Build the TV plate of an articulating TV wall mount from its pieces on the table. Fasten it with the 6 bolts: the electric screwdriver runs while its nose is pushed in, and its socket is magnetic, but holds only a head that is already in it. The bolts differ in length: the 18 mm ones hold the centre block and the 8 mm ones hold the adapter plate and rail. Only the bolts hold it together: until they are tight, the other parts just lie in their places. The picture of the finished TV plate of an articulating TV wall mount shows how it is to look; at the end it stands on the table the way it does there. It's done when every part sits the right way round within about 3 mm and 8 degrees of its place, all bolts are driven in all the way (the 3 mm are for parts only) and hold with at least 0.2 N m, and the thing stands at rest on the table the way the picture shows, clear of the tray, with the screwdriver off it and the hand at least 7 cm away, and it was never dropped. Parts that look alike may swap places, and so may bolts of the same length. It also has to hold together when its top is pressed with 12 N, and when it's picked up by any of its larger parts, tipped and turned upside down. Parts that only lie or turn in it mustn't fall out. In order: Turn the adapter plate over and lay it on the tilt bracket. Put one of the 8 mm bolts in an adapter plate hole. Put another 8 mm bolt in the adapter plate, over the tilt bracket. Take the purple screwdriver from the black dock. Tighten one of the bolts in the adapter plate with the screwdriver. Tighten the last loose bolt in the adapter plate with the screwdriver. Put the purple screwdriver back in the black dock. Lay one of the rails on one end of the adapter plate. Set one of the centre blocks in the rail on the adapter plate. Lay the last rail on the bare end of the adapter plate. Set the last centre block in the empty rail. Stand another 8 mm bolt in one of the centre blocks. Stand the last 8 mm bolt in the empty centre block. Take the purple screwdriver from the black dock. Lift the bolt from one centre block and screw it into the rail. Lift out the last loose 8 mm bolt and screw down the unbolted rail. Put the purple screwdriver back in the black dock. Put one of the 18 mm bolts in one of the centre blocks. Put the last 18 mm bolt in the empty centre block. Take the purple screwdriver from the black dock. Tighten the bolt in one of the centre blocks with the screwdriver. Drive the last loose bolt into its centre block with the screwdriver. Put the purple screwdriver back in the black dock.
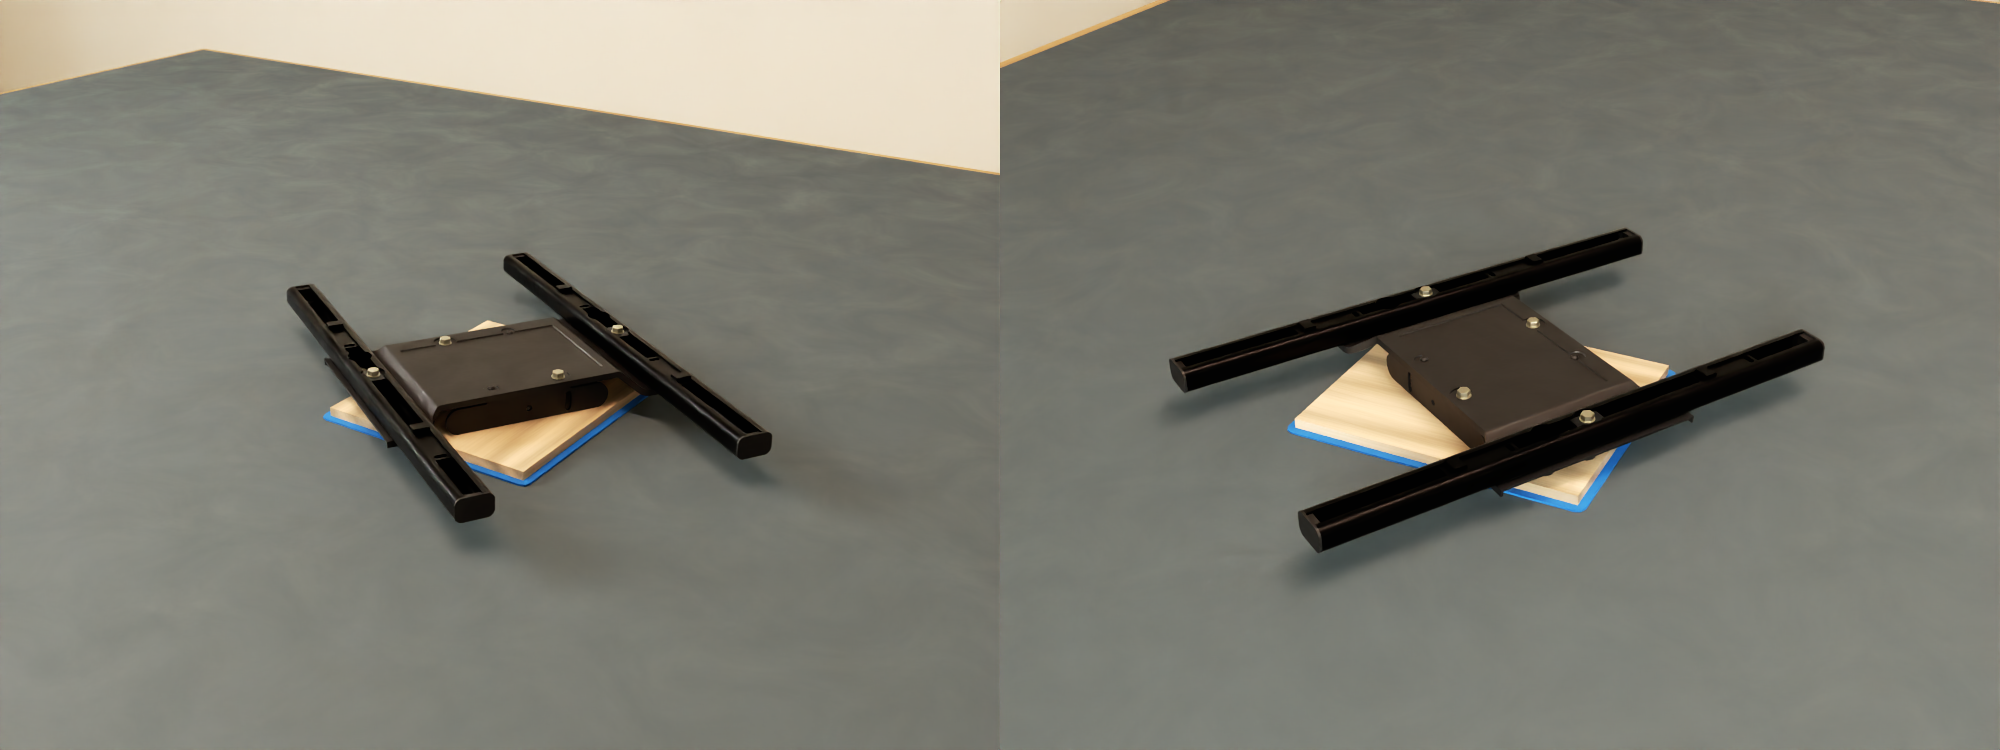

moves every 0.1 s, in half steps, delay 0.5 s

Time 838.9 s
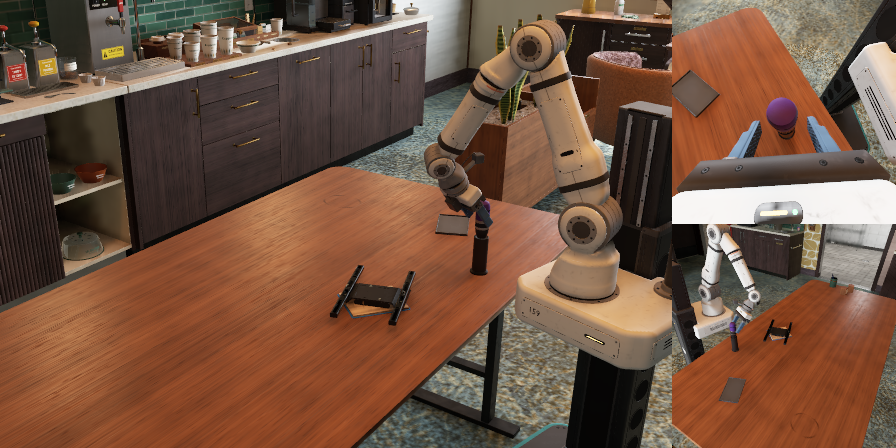C523 R595695718553579531552499415066e608572668

hold
hold
hold
hold
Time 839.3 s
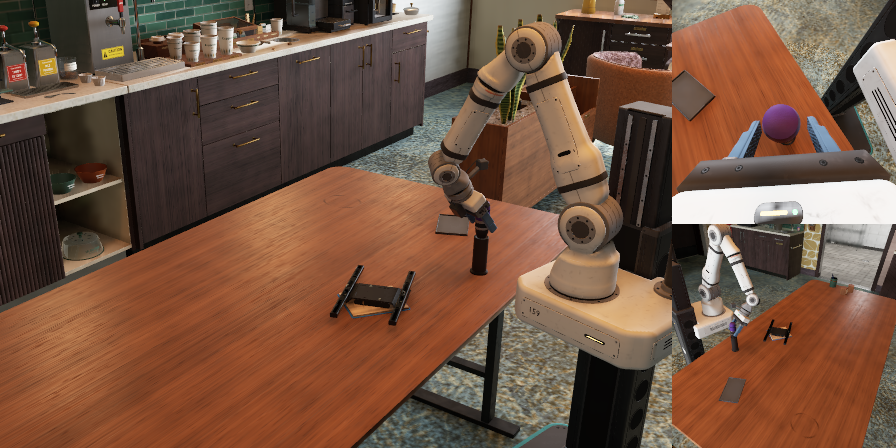C523 R597699720553579531552499415066e606574671

R500500500500500500460
R500500500500500500460
R500500500500500500460
R500498500500500500460
R500498500500500500460
R500500500501500502463
hold
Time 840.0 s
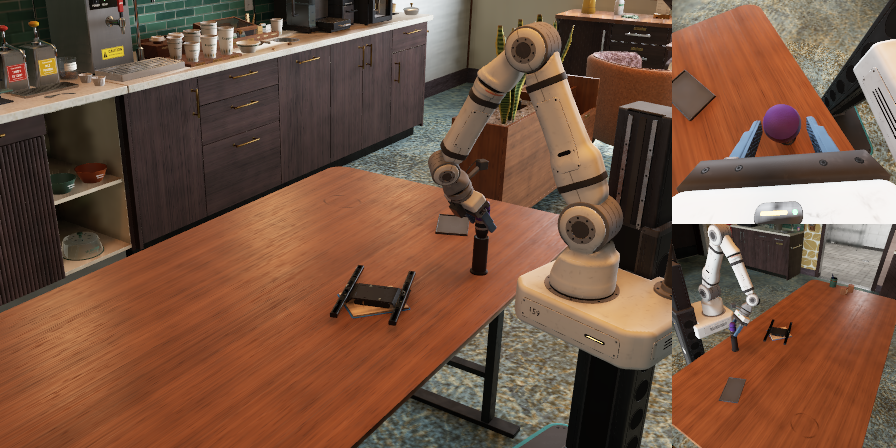C523 R597699720553579531552499415059e606574671

hold
hold
hold
hold
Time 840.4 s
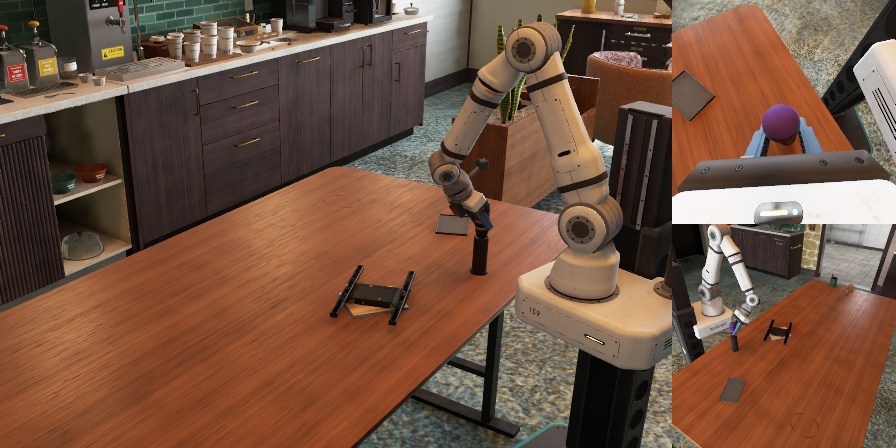C523 R597699720553579531552499415037e606574671

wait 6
R500494500
R500484500
R500466500
R499448498
R499430498
R499416498
R499416498
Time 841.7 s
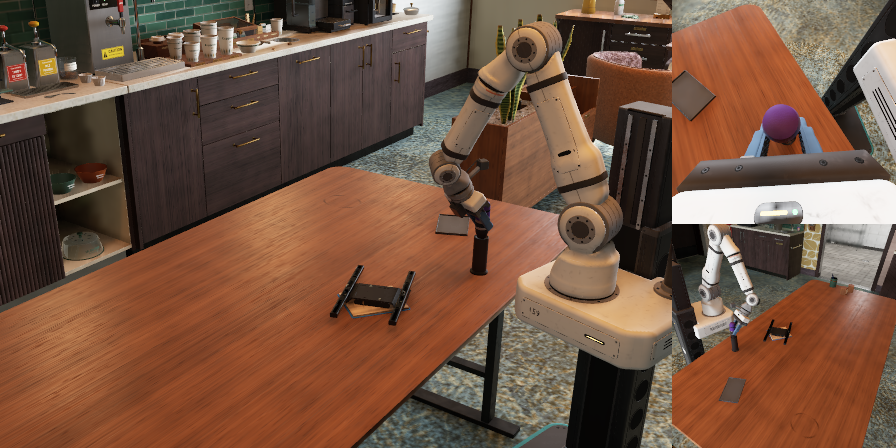C523 R597698720552579532552500415037e607574671

R499424498
R494440499
R491458497501498497500
R474476491501490497500
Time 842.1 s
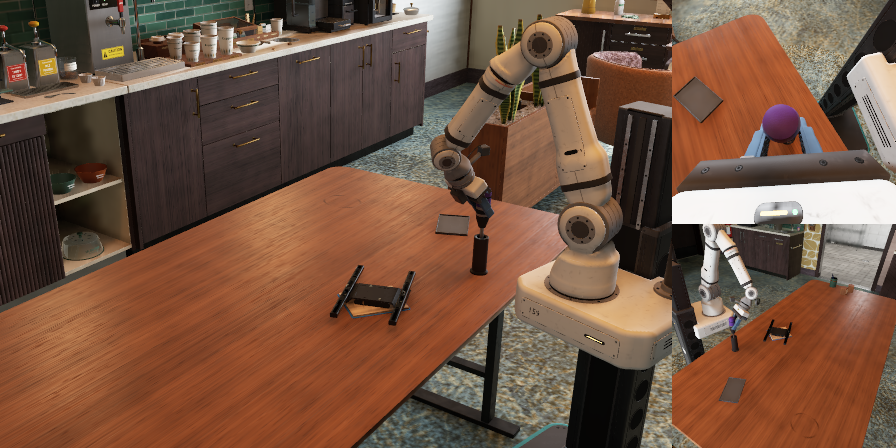C523 R597685719552579532552500415037e616569663

R453486484500482500500
R429492474500472500500
R408496466500466500500
R397498460502462499500
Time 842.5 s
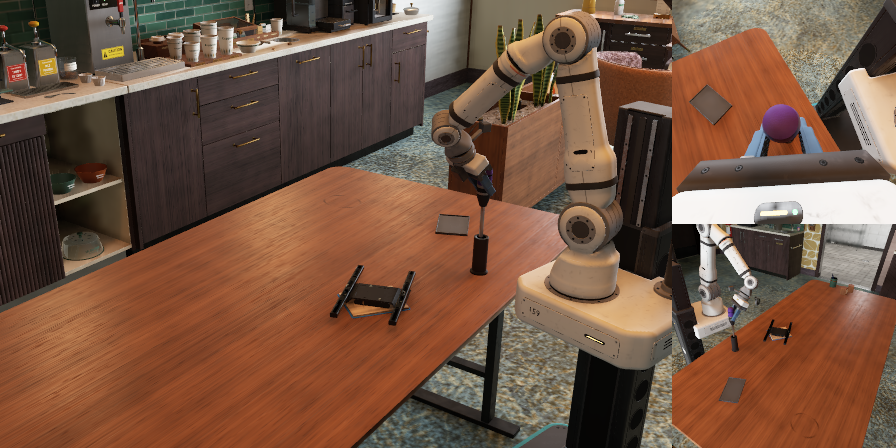C523 R597673719552579532552500415037e623567658

R396496455500460500500
R396496455500458500500
R396498458500460500500
R393502458500460500500
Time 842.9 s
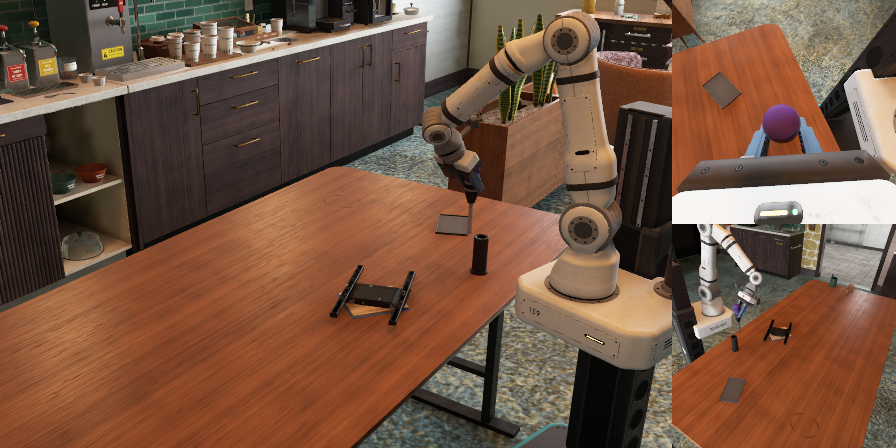C523 R583671714546579541567500425037e620567656

R393506455500460500500
R395514454501460502500
R397520457501460502500
R397526457500460500500
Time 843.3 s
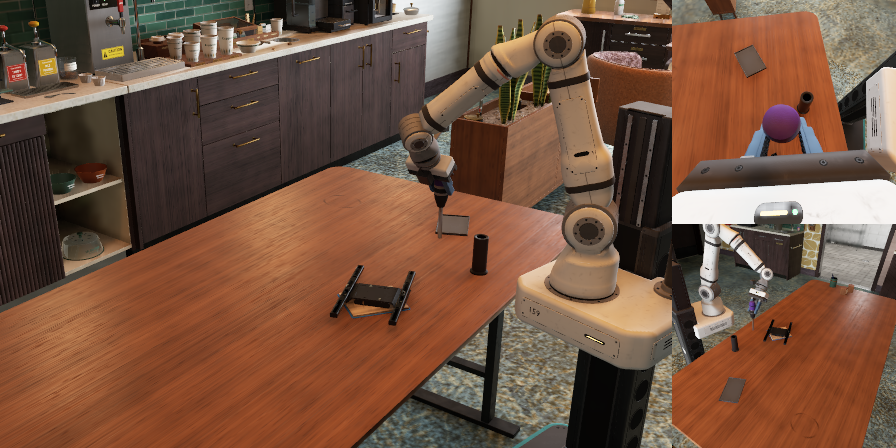C523 R565670707535578551583500444037e615568654

R399526456500460500500
R400528455500460500500
R400528455501460502500
R411526459501464502500
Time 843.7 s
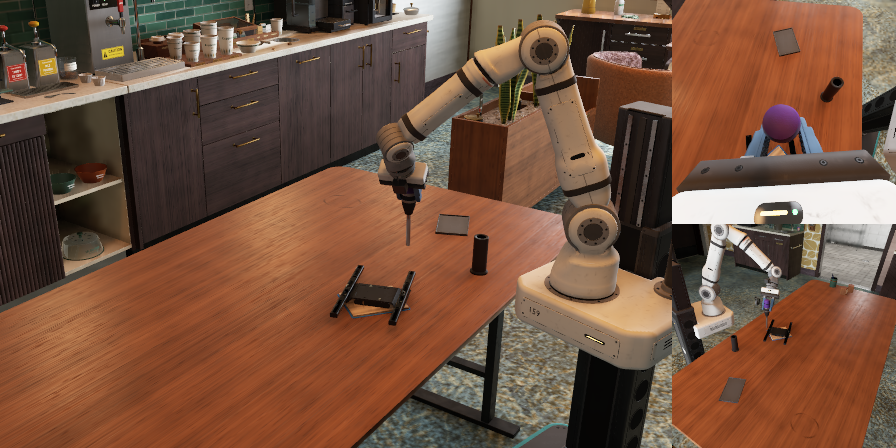C523 R543672698520578559595500469037e606570651

R424522465498470501500
R447522476498478501500
R468528486501486502500
R485528493501492502500
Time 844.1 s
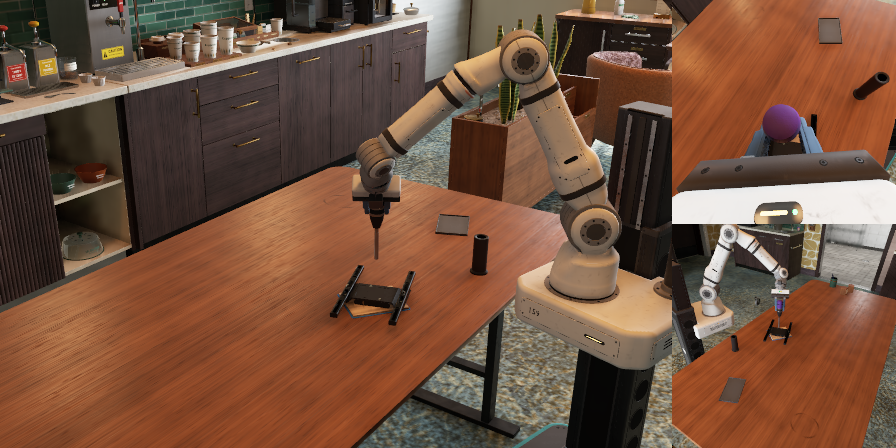C523 R523678690503578562600499496037e596575648

R496522498
R500512500
hold
hold
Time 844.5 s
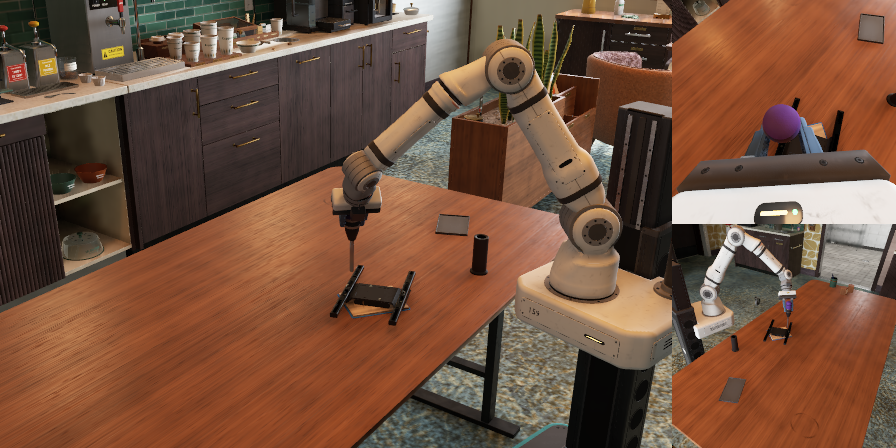C523 R509683684491578562599500515037e588579646

hold
hold
hold
hold
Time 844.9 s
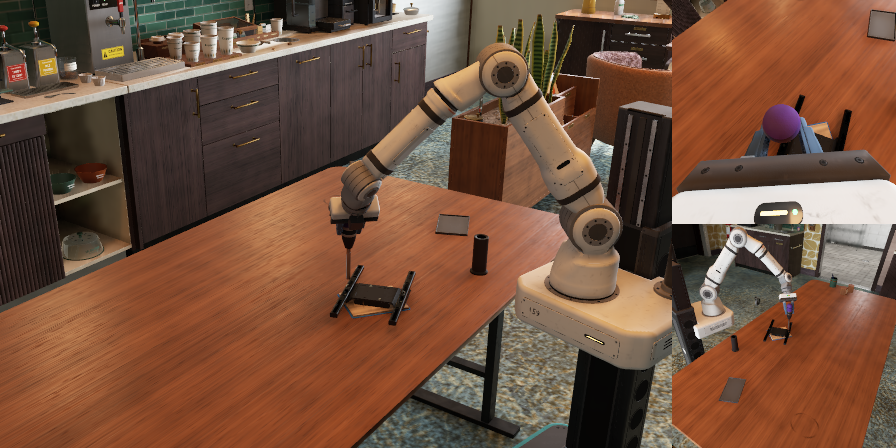C523 R508687683489578562599500517037e585581646

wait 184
R500498500
R500500500
R497502499497500499500
R497506499
R494506499497500499500
R497506499497500499500
R497502499
hold
hold
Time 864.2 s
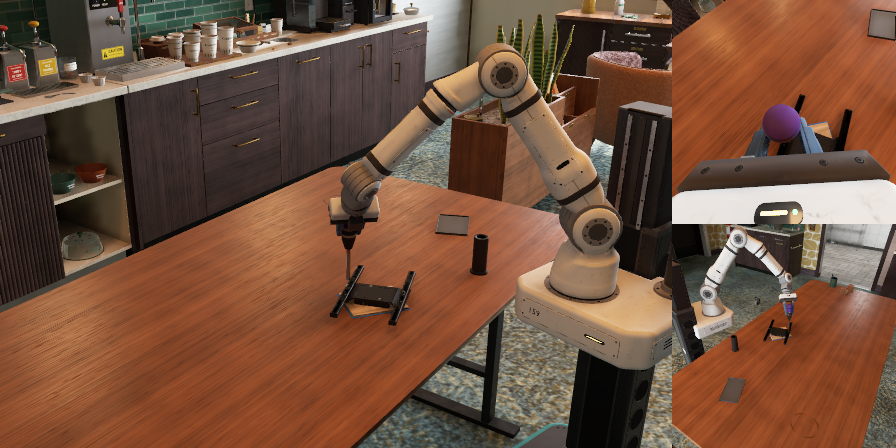C523 R507688683489579561599500517037e584581646

hold
hold
hold
hold
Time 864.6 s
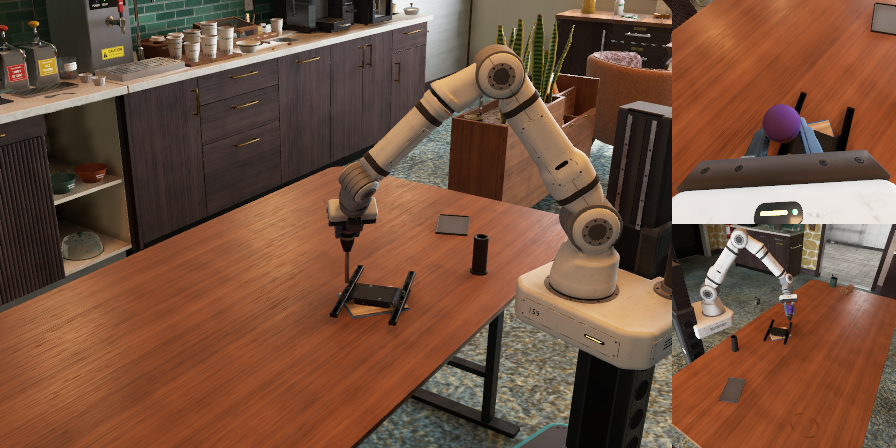C523 R507689683490580560599500517037e583582646

hold
R502500499
R502502499
R502504499
R502506499
R502506499
R500504500
R500504500
hold
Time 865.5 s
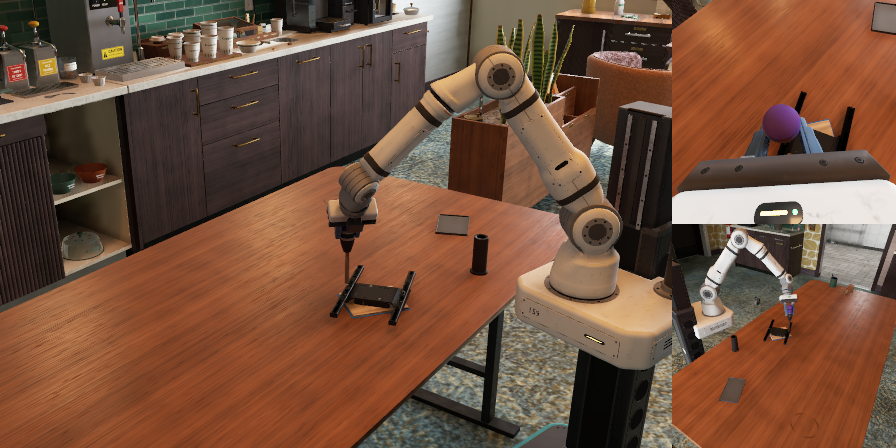C523 R507690683490580560599500517037e583582646

R503504501
R503504501
hold
hold
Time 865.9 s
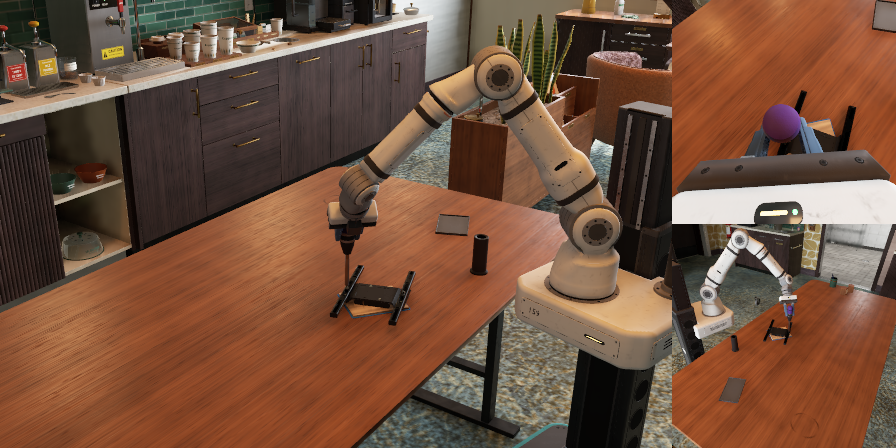C523 R507691683489579560599500517037e583583646

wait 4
R503504501
hold
R506506501
hold
R504504502
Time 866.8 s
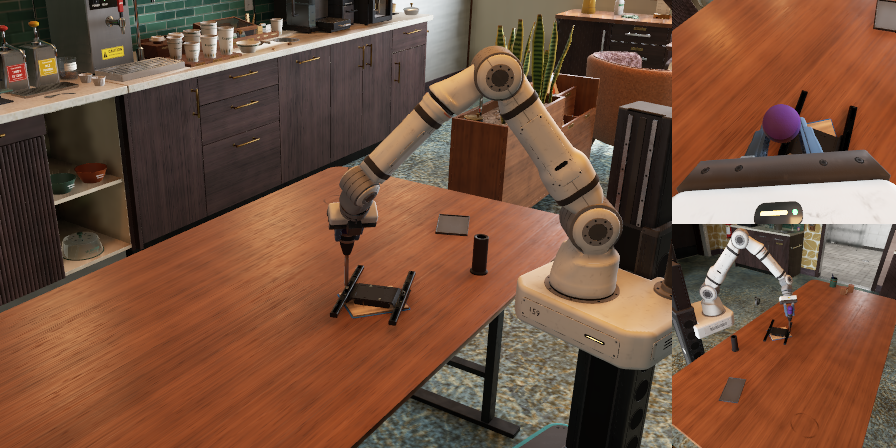C523 R507691683489579560599501517037e582583646

hold
hold
R500504500500500500500
hold
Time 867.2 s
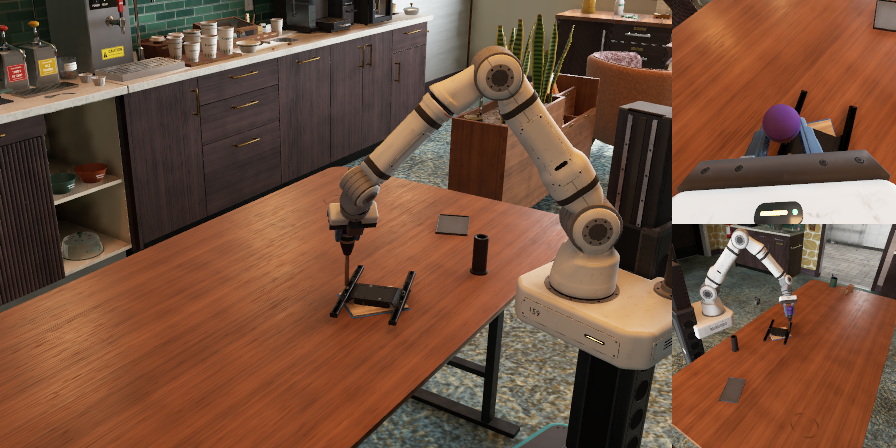C523 R507692683490579560599500517037e582583646

hold
hold
hold
hold
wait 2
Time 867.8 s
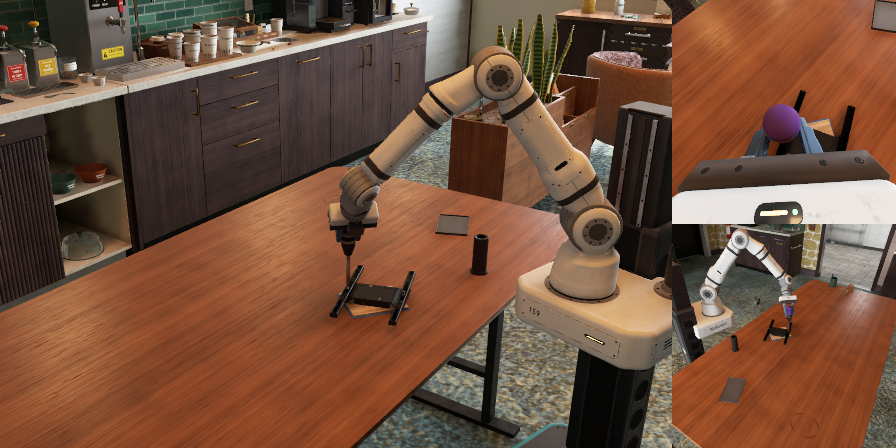C523 R507692683490579560599500517037e582583646

hold
R501504502
hold
R501506502
hold
hold
hold
R501506502
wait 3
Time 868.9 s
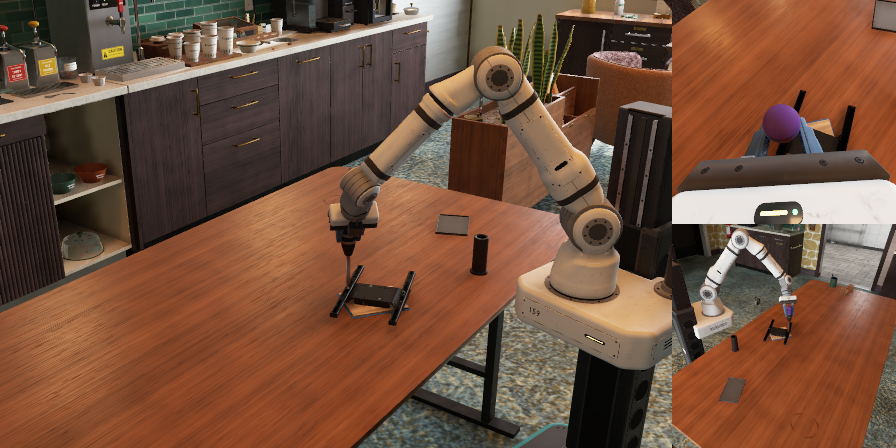C523 R507692683490579560599500517037e582583646

hold
hold
R501506502
hold
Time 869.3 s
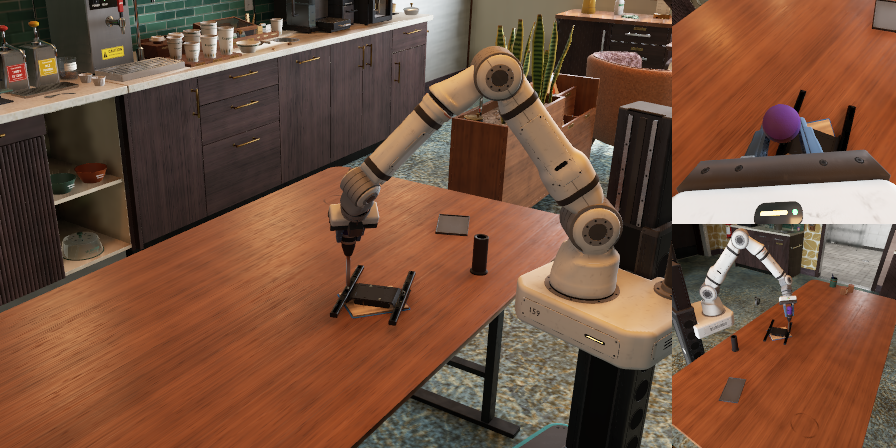C523 R507692683490579560599500517037e582583646

hold
hold
R501506502
hold
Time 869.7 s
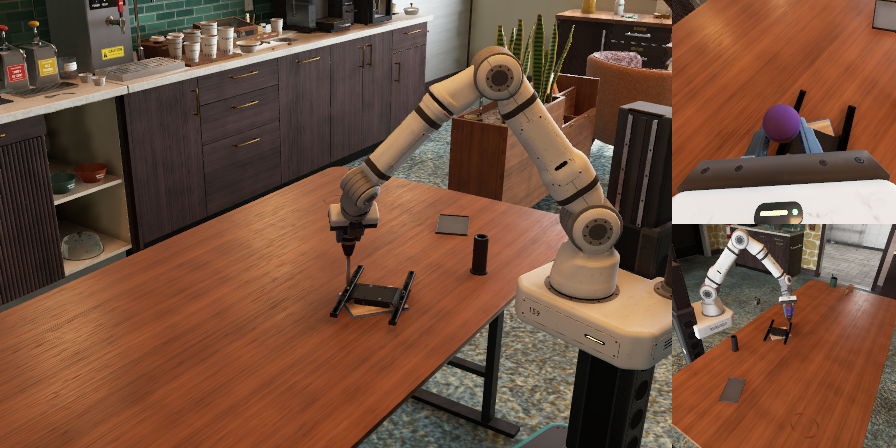C523 R507692683490579560599500517037e582583646

hold
R501506502
hold
hold
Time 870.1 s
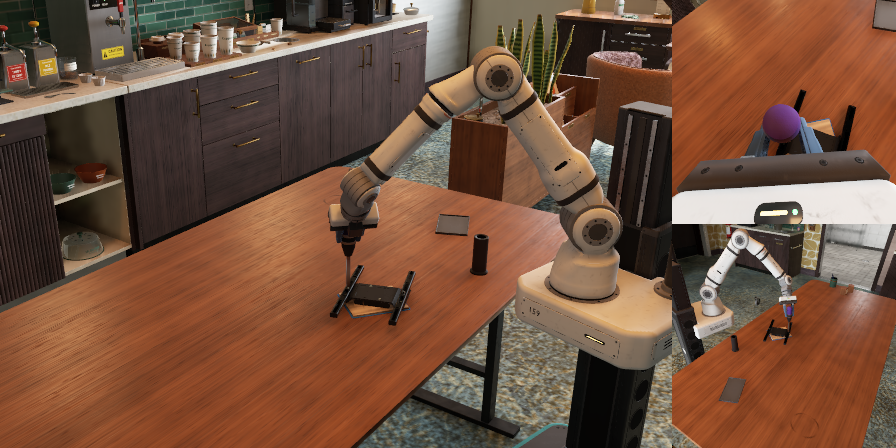C523 R507692683490579560599500517037e582583646

R501506502
hold
hold
hold
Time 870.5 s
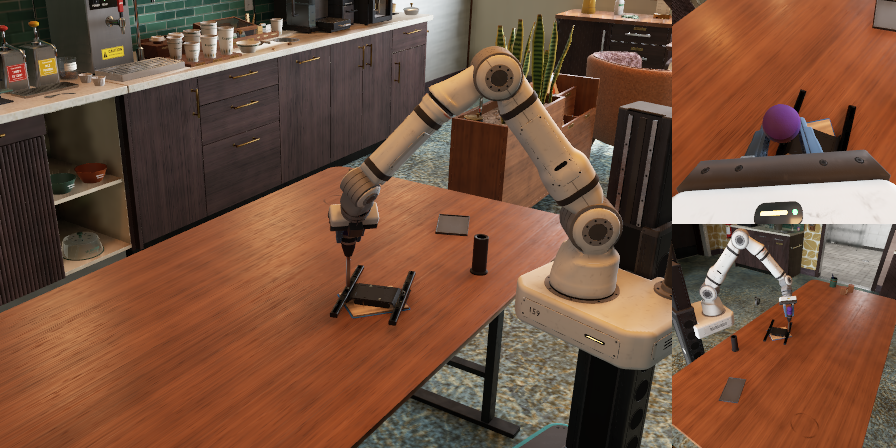C523 R507692683490580560599500517037e582583646

R503506501
hold
R501506502
R501506502
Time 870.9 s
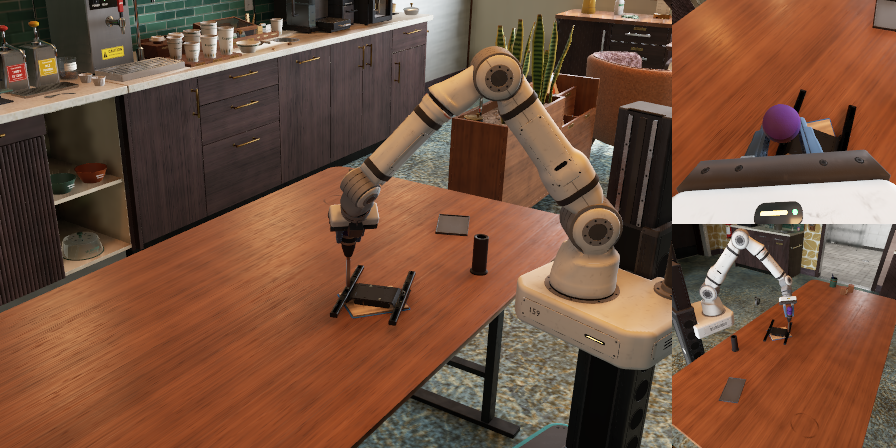C523 R507692683490580560599500517037e582583646

hold
hold
hold
R501506502
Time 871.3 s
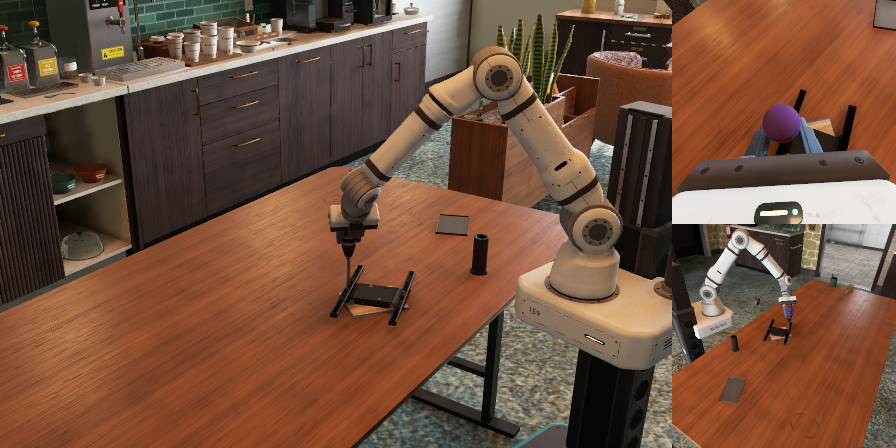C523 R508693683489579560599501517037e582583646

hold
R501506502
hold
hold
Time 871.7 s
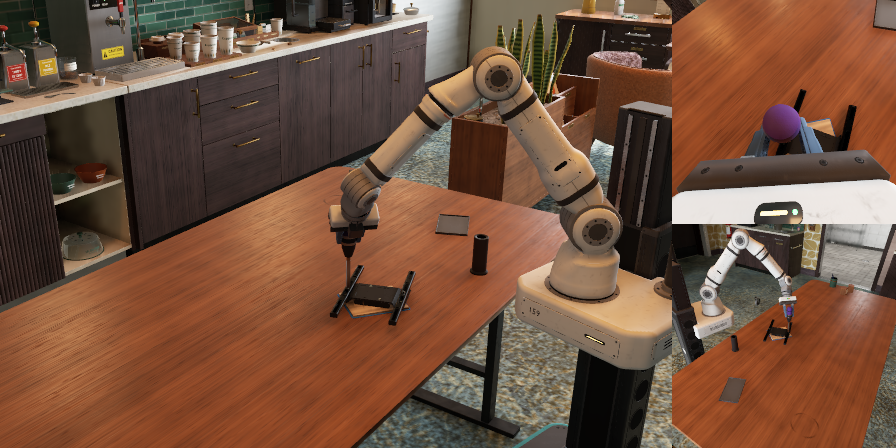C523 R508693683489579560599500517037e582583646

R501506502
hold
hold
R501506502
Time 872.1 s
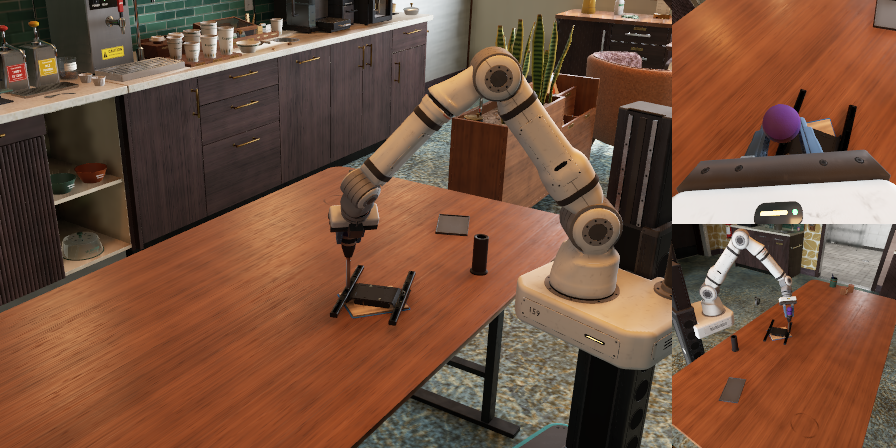C523 R507693683489579560599500517037e582583646

hold
hold
hold
hold
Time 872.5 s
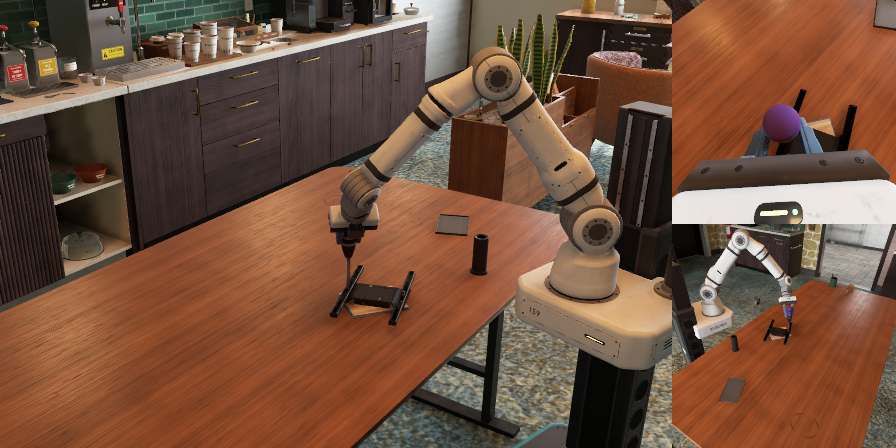C523 R507693683489580560599500517037e582583646

R503506501
hold
R501506502
hold
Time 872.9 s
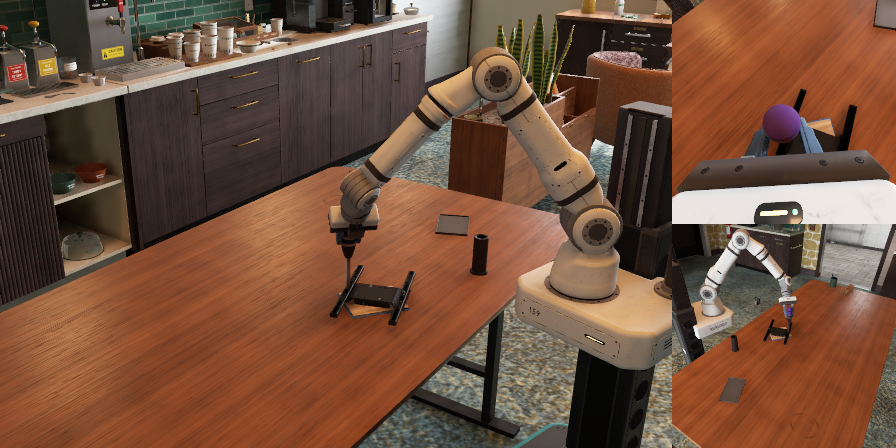C523 R507693683490580560599500517037e582583646

hold
hold
R503506501
hold
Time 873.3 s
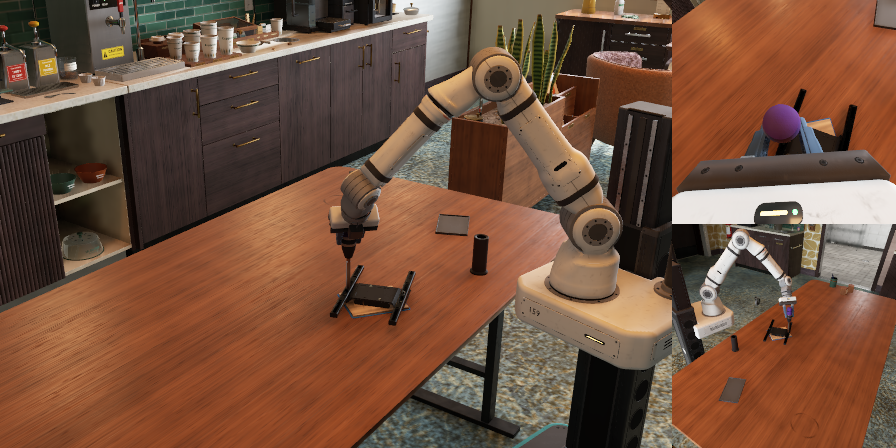C523 R508693683489579560599501517037e582583646

hold
R501506502
hold
hold
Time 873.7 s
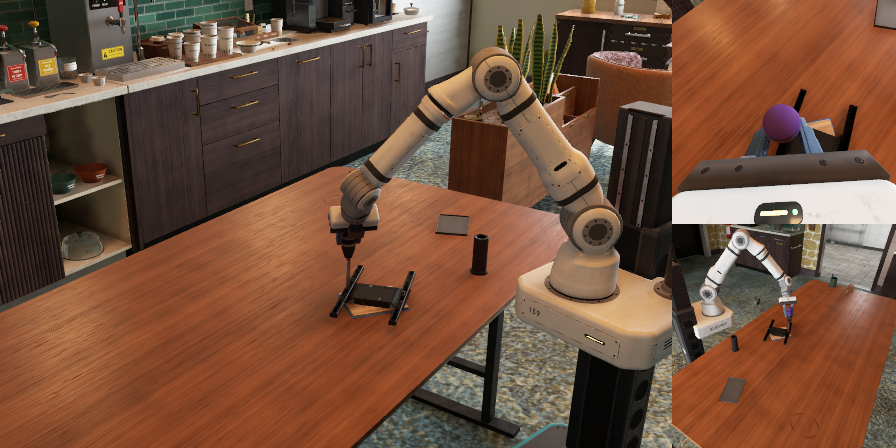C523 R507694683489580560599500517037e581583646

hold
hold
hold
hold
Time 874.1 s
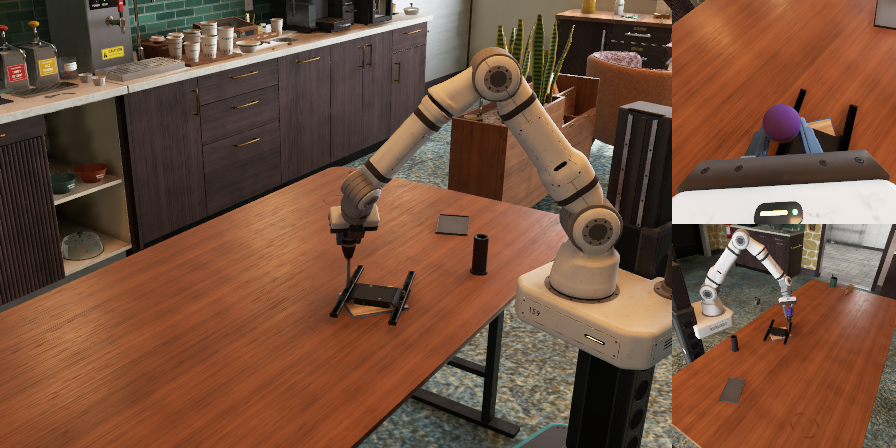C523 R508694683489579560599501517037e581583646

hold
hold
hold
hold
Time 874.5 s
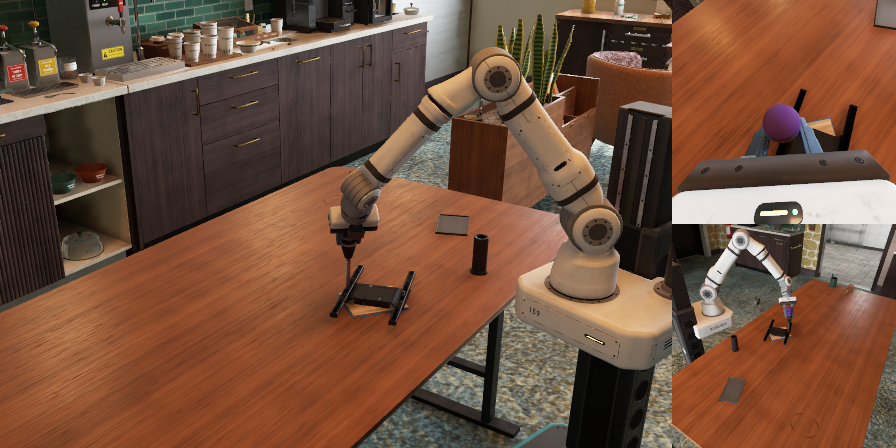C523 R507694683489579560599500517037e581583646

hold
hold
hold
hold
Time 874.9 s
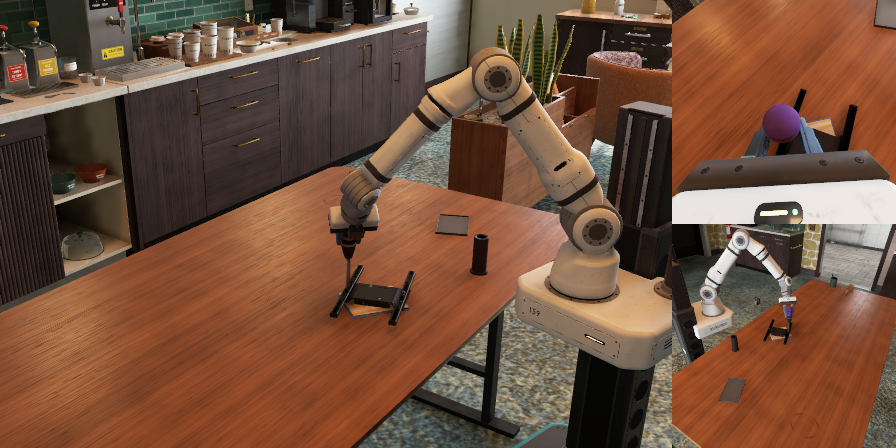C523 R507694683489579560599500517037e581583646

R501504502
R501502502499498498500
R501500502499494498500
R503500501500492500500
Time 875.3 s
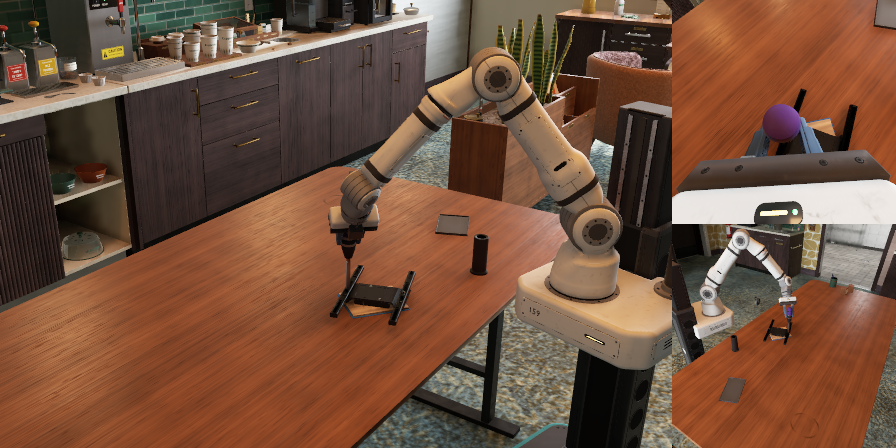C523 R507694683489579560599500517037e581583646

R502502499502490499500
R500502500501492497500
hold
hold
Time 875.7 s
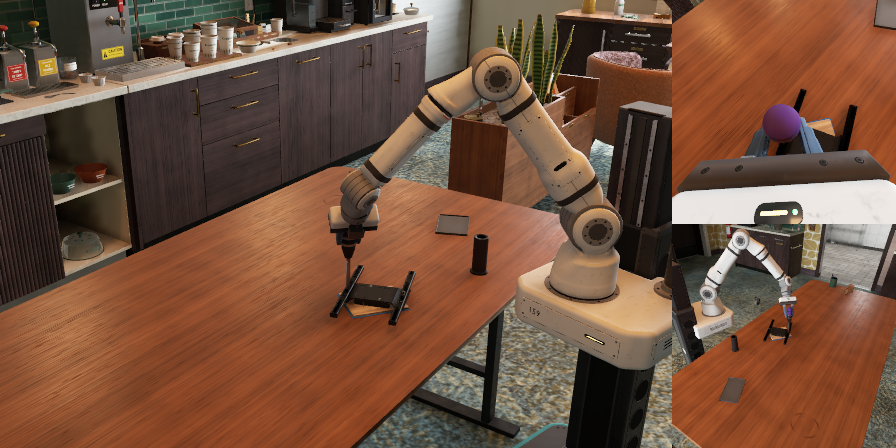C523 R507693683489580560598500517037e582583646

hold
hold
hold
hold
